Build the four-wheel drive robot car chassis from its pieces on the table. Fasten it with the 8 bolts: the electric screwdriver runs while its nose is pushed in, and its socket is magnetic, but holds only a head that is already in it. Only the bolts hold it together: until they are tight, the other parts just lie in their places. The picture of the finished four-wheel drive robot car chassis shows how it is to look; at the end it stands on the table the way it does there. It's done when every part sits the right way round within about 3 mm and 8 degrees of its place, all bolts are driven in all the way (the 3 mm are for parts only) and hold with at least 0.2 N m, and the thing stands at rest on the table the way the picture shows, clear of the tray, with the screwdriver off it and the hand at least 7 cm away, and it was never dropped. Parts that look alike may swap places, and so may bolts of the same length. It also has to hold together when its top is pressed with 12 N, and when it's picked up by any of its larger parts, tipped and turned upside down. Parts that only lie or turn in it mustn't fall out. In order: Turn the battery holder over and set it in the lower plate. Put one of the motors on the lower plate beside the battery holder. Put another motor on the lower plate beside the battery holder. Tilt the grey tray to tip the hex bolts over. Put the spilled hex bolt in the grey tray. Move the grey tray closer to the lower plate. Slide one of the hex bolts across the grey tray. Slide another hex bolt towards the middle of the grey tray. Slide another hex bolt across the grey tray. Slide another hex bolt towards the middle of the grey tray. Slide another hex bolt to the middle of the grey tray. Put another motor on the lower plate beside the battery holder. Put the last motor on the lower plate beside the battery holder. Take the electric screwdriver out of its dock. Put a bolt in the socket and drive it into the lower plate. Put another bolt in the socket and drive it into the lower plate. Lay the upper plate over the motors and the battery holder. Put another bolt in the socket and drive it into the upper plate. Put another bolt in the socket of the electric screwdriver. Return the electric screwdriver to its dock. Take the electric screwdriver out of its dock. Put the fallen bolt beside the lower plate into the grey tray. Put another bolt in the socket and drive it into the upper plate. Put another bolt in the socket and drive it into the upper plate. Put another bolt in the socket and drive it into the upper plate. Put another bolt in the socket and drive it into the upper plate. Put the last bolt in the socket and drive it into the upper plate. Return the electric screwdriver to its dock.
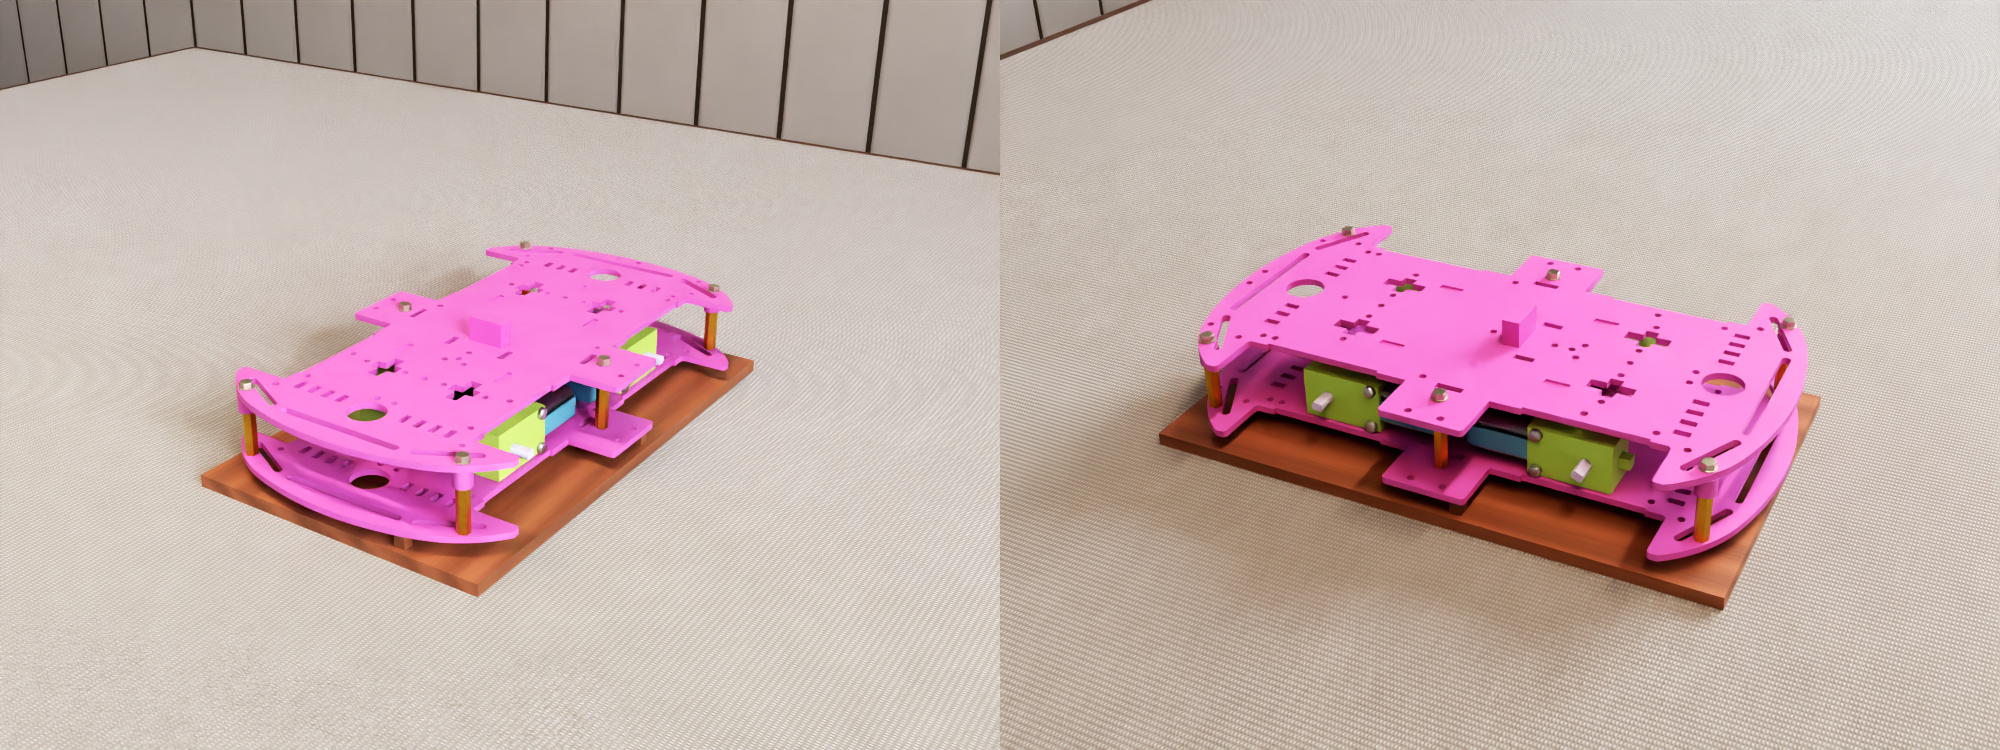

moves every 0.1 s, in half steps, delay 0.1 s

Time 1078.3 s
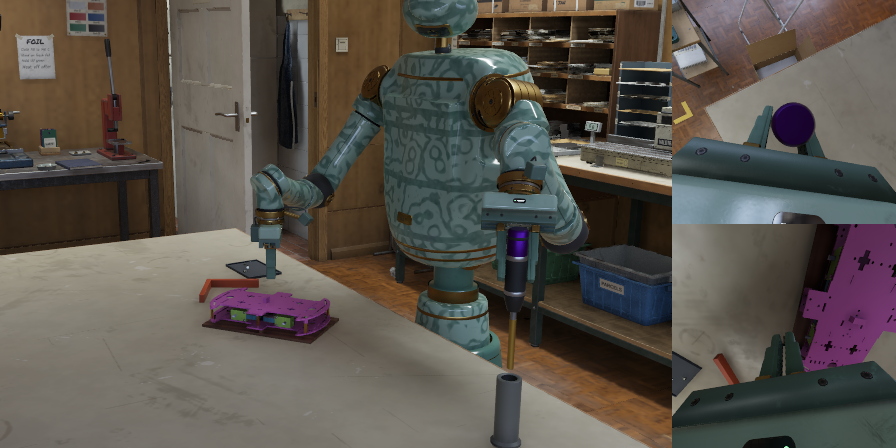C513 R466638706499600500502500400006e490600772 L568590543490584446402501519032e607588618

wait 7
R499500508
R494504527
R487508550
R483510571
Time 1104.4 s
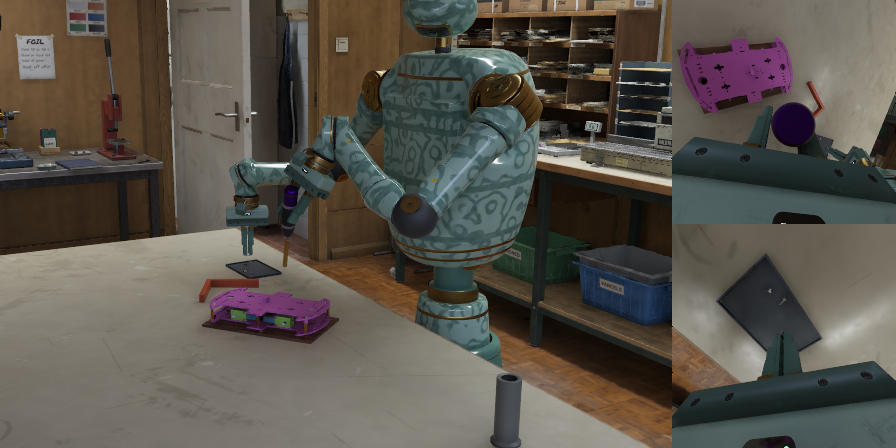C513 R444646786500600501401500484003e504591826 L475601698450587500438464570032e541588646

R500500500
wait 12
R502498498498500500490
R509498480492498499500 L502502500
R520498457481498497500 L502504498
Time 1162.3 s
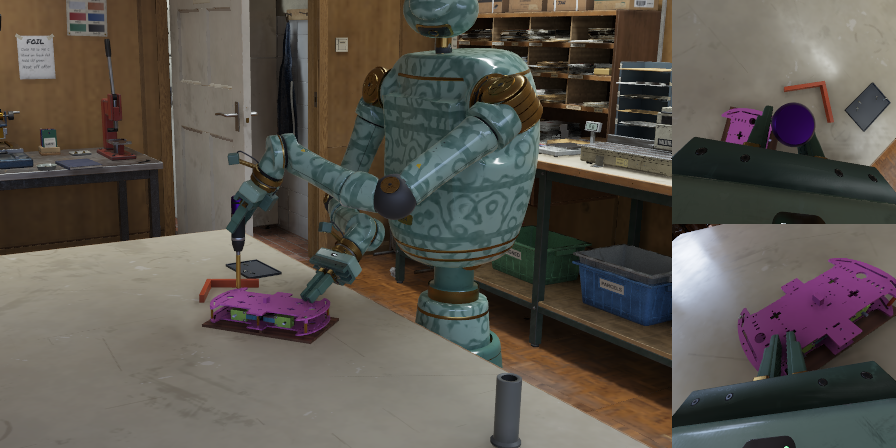C513 R486641678440556443430499572010e506609781 L446609704447583519536501593032e531580654

hold
L500514500
hold
hold
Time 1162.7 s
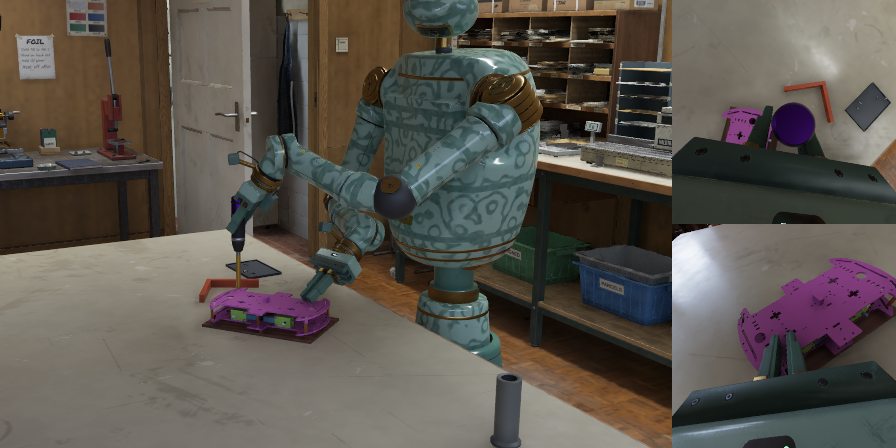C513 R486641678440556443430499572010e506609781 L446610704447583519536501593032e531580654

hold
Le510522523
hold
hold
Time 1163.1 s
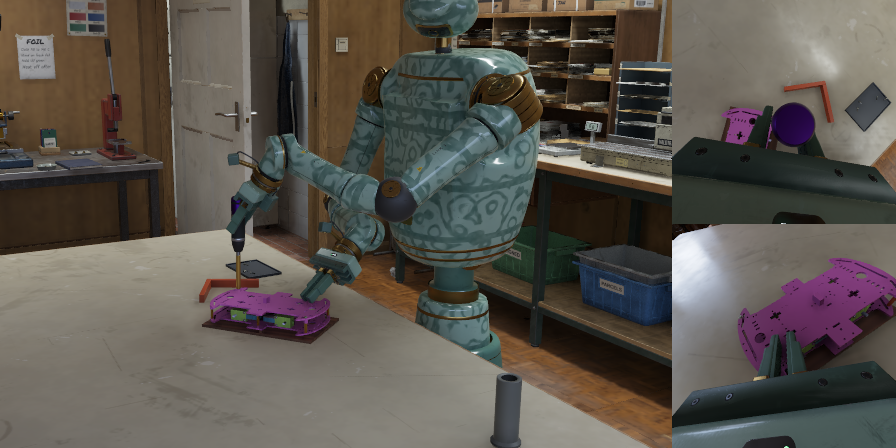C513 R486641678440556443430499572010e506609781 L446610704447583519535501594032e532583656

L500512498
hold
hold
hold
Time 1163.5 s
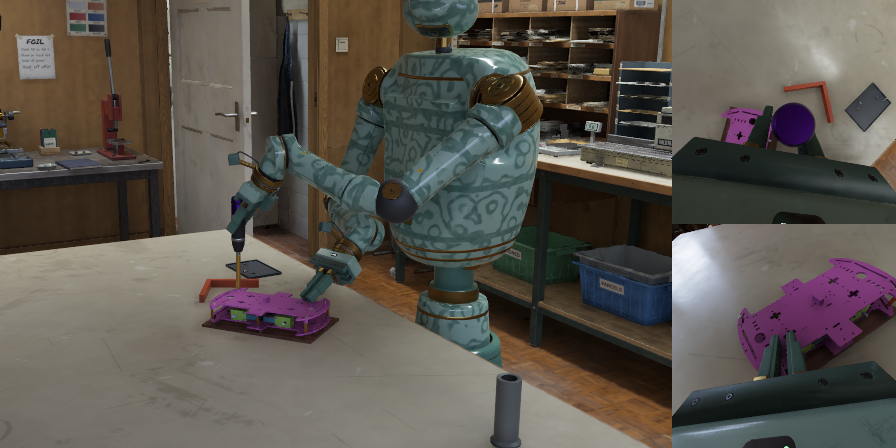C513 R486641678440556443430499572010e506609781 L446610704447583519536501593032e532583656

L500514498
hold
L500516498
hold
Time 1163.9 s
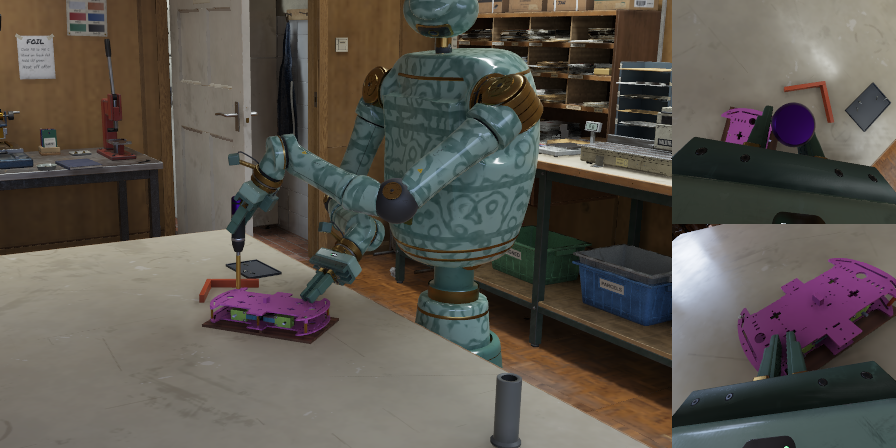C513 R486641678440556443430499572010e506609781 L446610704447583519536501593032e532583656

hold
hold
hold
hold
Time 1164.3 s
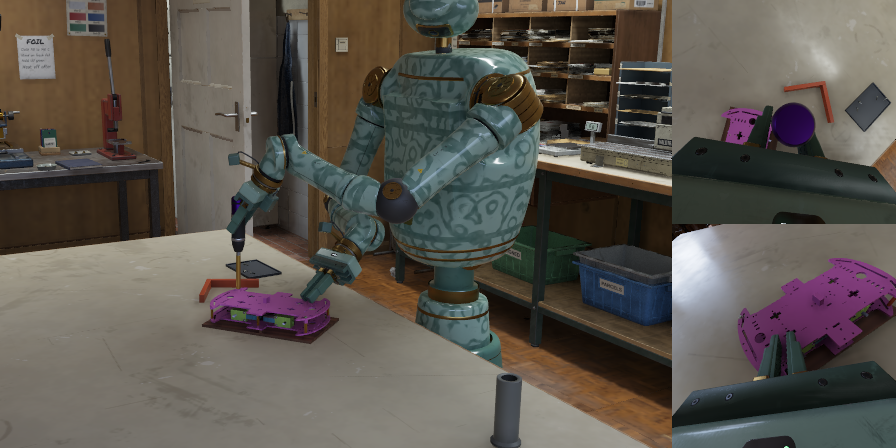C513 R486641678440556443430499572010e506609781 L446610704447583519536501593032e532583656

hold
hold
hold
hold
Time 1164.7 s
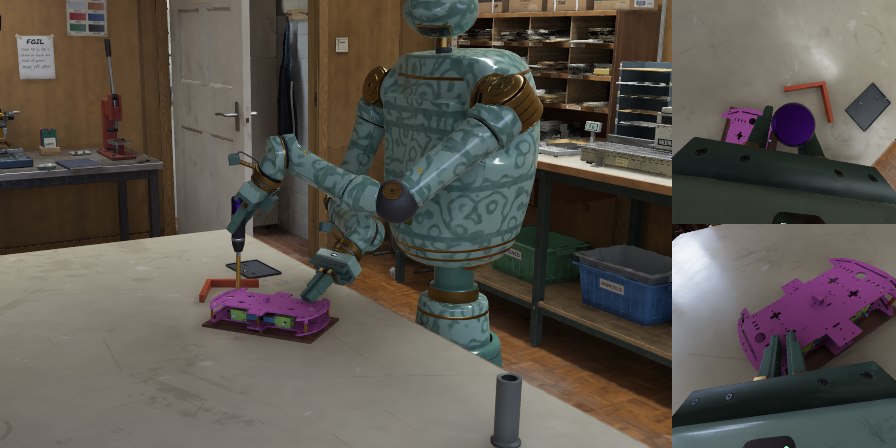C513 R486641678440556443430499572010e506609781 L446610704447583519536501593032e532583656

hold
Le506510511
hold
hold
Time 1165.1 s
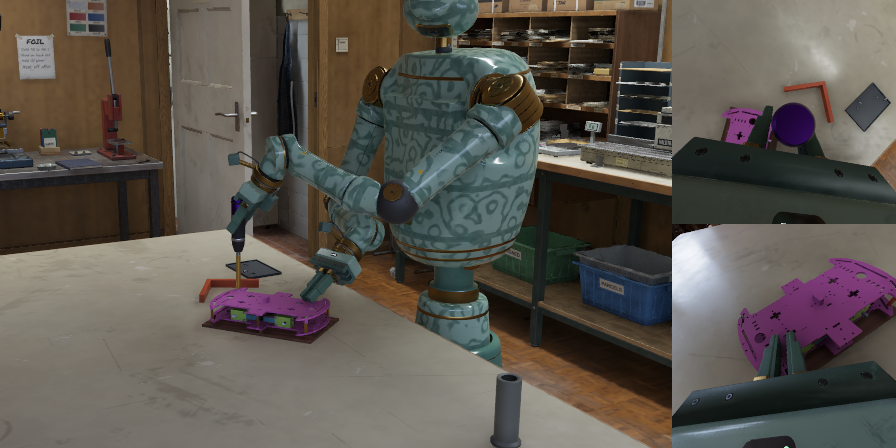C513 R486641678440556443430499572010e506608781 L446610704447583519536501593032e533584657

hold
L500512500
L500510500
L500506498
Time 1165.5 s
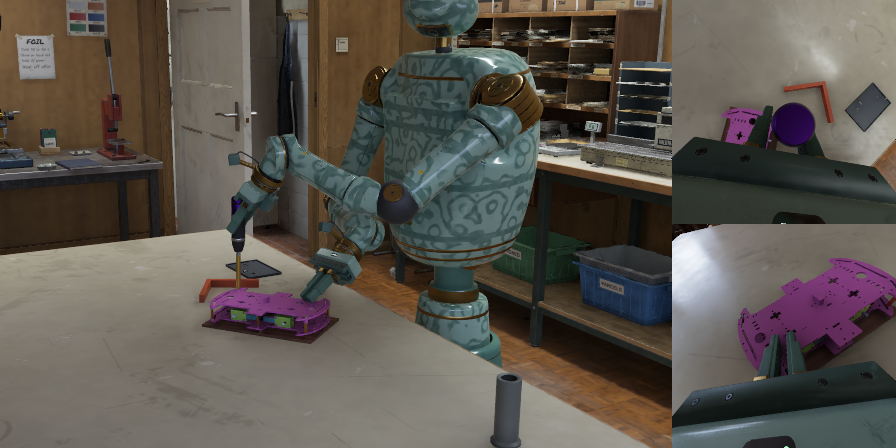C513 R486641678440556443430499572010e506609781 L446610704447583519536501593032e533584657

L500502498
L500498500
L500496500
L500492500
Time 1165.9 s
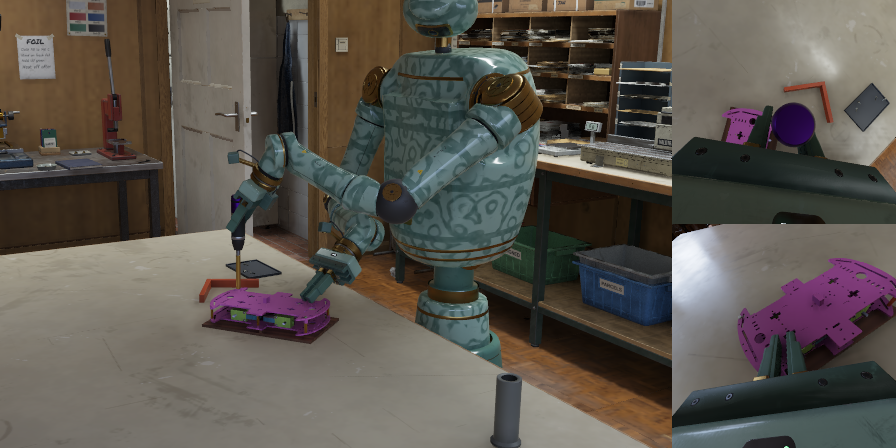C513 R486641678440556443430499572010e506609781 L446609704447583519536501593032e532583657

L500484500
L502476502
L502476500
L500478500
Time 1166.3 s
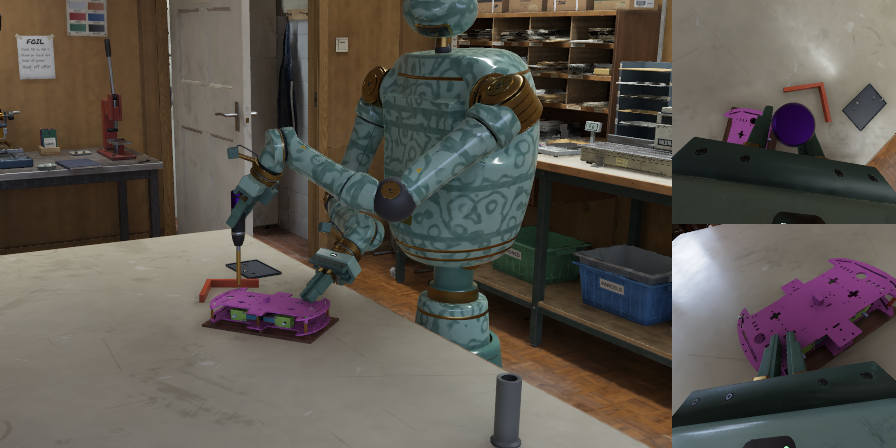C513 R486641678440556443430499572010e506608781 L446605704448583519536501593032e531582657

L500480500
L500486500
hold
hold
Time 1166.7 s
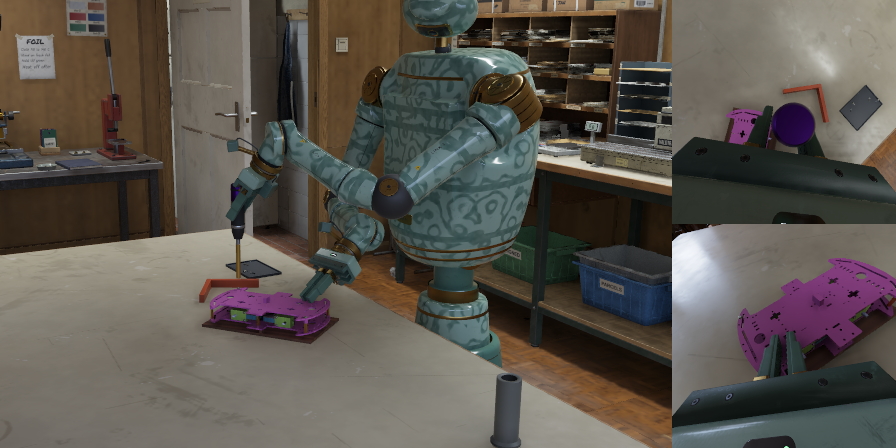C513 R486641678440556443430499572010e506608781 L446602704448583519536501593032e531581657

hold
hold
hold
hold
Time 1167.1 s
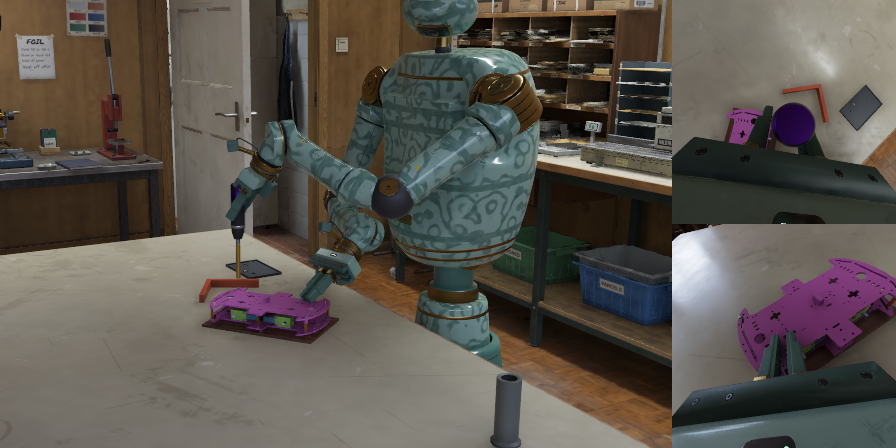C513 R486641678440556443430499572010e506608781 L446602704448583519536501593032e531581657

hold
hold
hold
hold
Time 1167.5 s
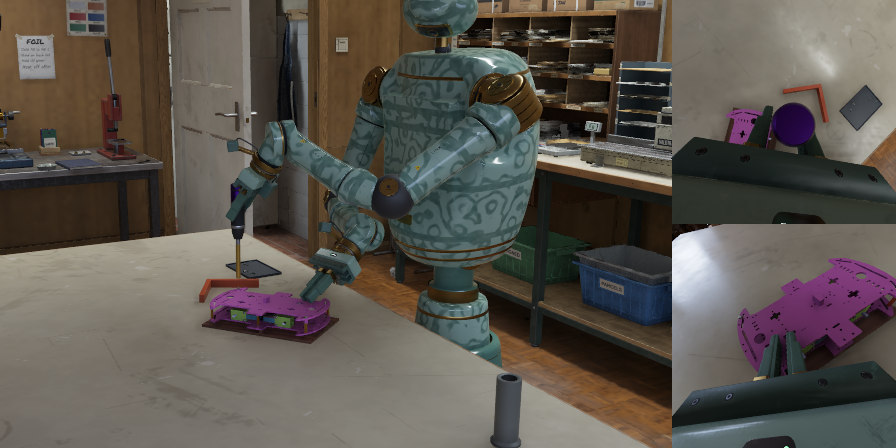C513 R486641678440556443430499572010e506608781 L446602704448583519536501593032e531581657

hold
hold
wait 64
R500498502 L505494493
R499480504 L514486476
